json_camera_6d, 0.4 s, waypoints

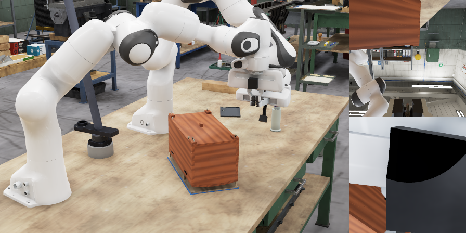R 290 -67 1815, 1 95 31, 92 11 -37, 6. L 297 -47 1833, -50 41 -76, 86 16 -49, 10. Camera 757, -1 -95 -32
{"right": {"position": [0.290, -0.067, 1.815], "rotation": [0.385, -0.292, 0.875, 0.923, 0.111, -0.369], "gripper": 0.006}, "left": {"position": [0.297, -0.047, 1.833], "rotation": [0.082, 0.897, 0.434, 0.860, 0.156, -0.485], "gripper": 0.010}}

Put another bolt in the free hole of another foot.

{"right": {"position": [0.290, -0.067, 1.814], "rotation": [0.385, -0.293, 0.875, 0.923, 0.111, -0.369], "gripper": 0.000}, "left": {"position": [0.299, -0.049, 1.838], "rotation": [0.085, 0.896, 0.437, 0.860, 0.156, -0.486], "gripper": 0.010}}
